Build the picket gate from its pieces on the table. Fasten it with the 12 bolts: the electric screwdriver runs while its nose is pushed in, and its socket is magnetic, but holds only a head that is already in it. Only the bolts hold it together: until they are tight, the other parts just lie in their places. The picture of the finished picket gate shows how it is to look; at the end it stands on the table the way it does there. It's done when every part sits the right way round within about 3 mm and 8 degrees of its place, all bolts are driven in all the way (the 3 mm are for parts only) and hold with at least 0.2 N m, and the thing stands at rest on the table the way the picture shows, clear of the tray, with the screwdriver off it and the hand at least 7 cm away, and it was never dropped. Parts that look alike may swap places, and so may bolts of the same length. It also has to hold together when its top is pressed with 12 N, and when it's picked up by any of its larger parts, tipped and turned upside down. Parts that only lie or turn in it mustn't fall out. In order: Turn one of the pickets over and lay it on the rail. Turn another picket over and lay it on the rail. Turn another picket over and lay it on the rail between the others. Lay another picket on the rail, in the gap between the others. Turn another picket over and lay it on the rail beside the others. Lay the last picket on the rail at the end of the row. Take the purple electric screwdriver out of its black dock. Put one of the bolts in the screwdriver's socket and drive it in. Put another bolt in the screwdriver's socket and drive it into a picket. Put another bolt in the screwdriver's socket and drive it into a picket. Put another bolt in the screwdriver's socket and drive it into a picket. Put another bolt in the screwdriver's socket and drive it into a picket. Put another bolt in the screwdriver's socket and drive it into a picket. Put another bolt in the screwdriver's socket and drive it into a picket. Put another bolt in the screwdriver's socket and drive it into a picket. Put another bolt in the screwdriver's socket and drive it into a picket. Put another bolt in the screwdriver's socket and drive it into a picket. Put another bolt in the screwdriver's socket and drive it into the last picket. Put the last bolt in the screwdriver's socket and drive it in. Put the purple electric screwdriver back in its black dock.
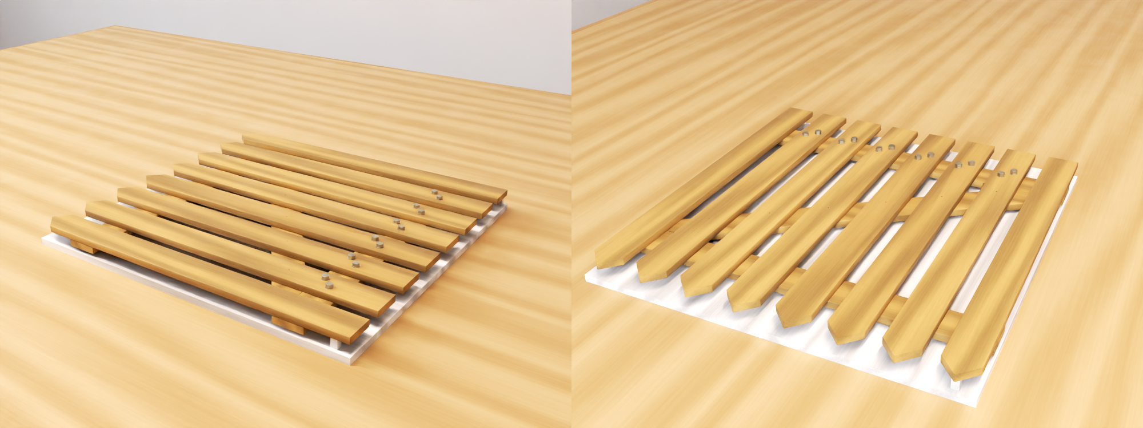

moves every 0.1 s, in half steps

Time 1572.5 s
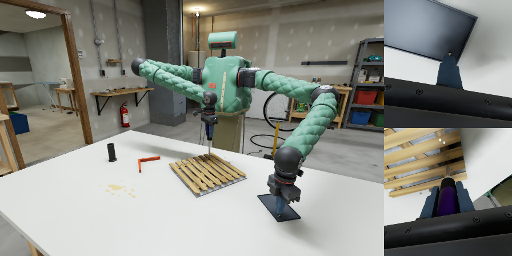C518 R528597501502600501456500590030e423499560 L585631389501600500528500404000e666536479

L492456521506534503500
L489464529509550506500
L483472538511566508500
L482480544512576512500
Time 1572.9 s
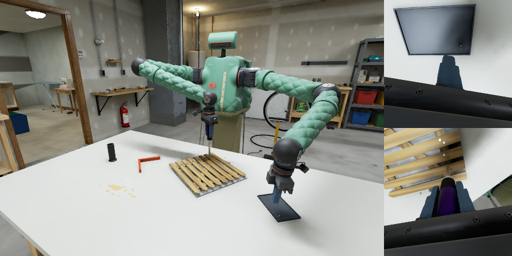C518 R528597501502600501456500590030e423499560 L582624395497600507485507401000e669534480

R500498502 L480482545512580514500e487506496
R499500504 L480482545511580516500
R499502504 L480482547511580518500
R499506504 L482486548509580520500
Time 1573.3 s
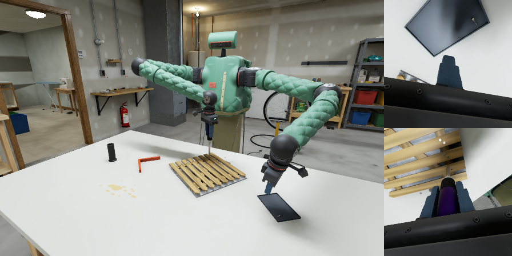C518 R528597501502600500456501590030e423499560 L578621403493598518437509423000e670534481

R499508504 L482488546508578524500
R499508504 L482490546508578526500
R499508504 L482490546507578528500
L482488548507578530500e487516496
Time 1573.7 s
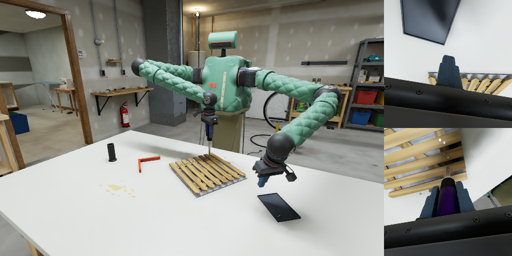C518 R528598501502600500456500590030e423500560 L574620413488595529404497471000e672536482

L482490548505576531500
L480490545504574535500
L482492546504572535500
R499506504 L482494546504570537500
